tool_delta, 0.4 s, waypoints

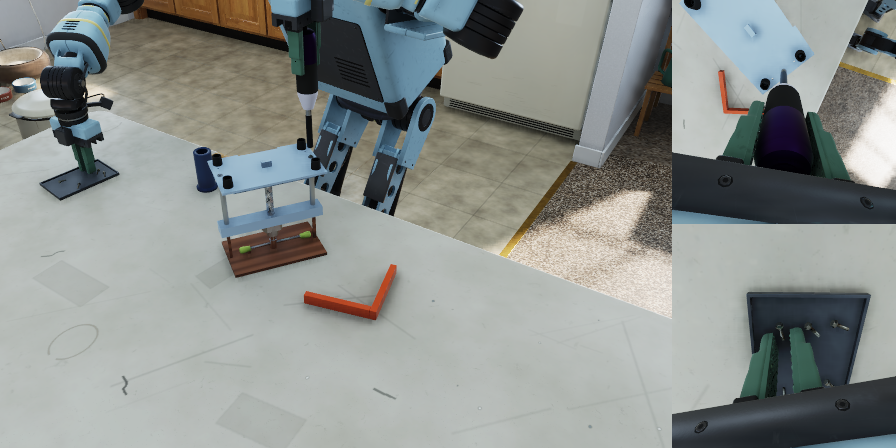R -592 747 1280, 0 100 0, 87 0 -49, 13. L -55 393 1008, 0 100 1, 50 -1 86, 37. Base. Camera 762, -1 58 81, 100 1 0

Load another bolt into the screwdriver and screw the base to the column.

R502499500500500500500 L500500499500500500464 B500500500
